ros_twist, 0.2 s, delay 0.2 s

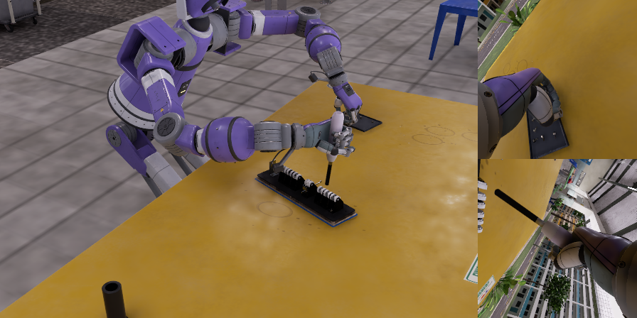R 773 -252 197, 98 7 -16, -6 100 7, 0, tips 35 65 102, 20 40 65, 6 40 64, -10 38 59. L 534 228 13, -13 13 -98, -96 23 16, 0, tips 18 -40 106, 19 -54 107, 7 -45 63, -10 -43 56. Base. Camera 1275 -1522 905, -49 73 -48, 84 54 -3

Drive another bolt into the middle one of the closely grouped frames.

right_twist: {linear: {x: -0.066, y: 0.170, z: -0.097}, angular: {x: 0.21, y: 0.58, z: 0.19}}
right_gripper: {position: 0.000}
right_thumb: {thumb_x: 0.000, thumb_y: 0.000, thumb_z: 0.000}
right_index: {index_x: 0.000, index_y: 0.000, index_z: 0.000}
right_middle: {middle_x: -0.005, middle_y: 0.004, middle_z: 0.003}
right_ring: {ring_x: 0.000, ring_y: 0.000, ring_z: 0.000}
left_twist: {linear: {x: -0.048, y: -0.122, z: 0.006}, angular: {x: -0.02, y: 0.03, z: -1.27}}
left_gripper: {position: 0.000}
left_thumb: {thumb_x: 0.000, thumb_y: 0.000, thumb_z: 0.000}
left_index: {index_x: 0.000, index_y: 0.000, index_z: 0.000}
left_middle: {middle_x: 0.000, middle_y: 0.000, middle_z: 0.000}
left_ring: {ring_x: 0.000, ring_y: 0.000, ring_z: 0.000}
cmd_vel: {linear: {x: 0.000, y: 0.000}, angular: {z: 0.00}}
